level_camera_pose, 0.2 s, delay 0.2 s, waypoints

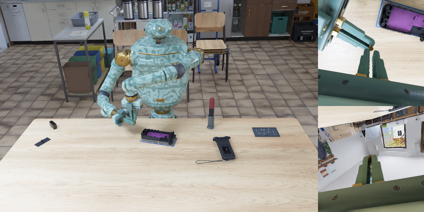R -187 932 1496, 78 7 -62, 62 -1 78, 5. L -181 893 1483, 0 100 0, 95 0 -30, 7. Base. Camera 1078, -2 48 87, 100 4 0
R453733624578507438562499578005 L455723621500600500595500470007 B500500500

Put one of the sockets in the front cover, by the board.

R453733624578507438562499578000 L454726621500600500596500470009
